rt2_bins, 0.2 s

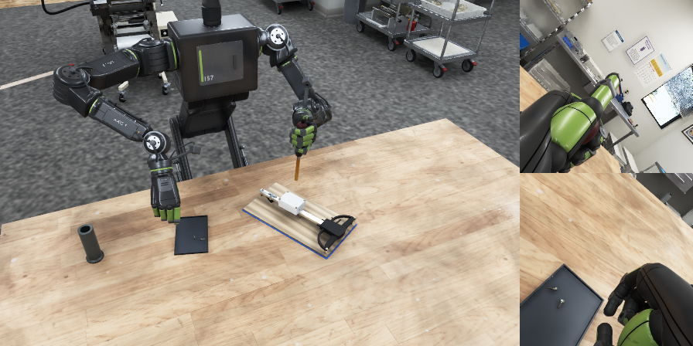R 532 -287 72, 1 1 -100, 99 -11 1, 2, tips 18 35 106, 19 59 108, 6 44 74, -10 40 66, -21 39 59. L 574 27 310, 34 -93 10, -94 -35 -6, 0, tips 67 -95 79, 21 -44 81, 5 -37 74, -12 -37 73, -29 -51 78. Base. Camera 1402 -383 907, -73 30 -62, 37 93 1

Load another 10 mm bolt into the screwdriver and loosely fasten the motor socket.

0 132 135 124 133 121 71 251 128 128 128 128 128 128 128 128 128 128 128 128 128 128 128 128 128 128 128 128 128 255 128 128 128 128 128 128 128 128 128 128 128 128 128 128 128 128 128 128
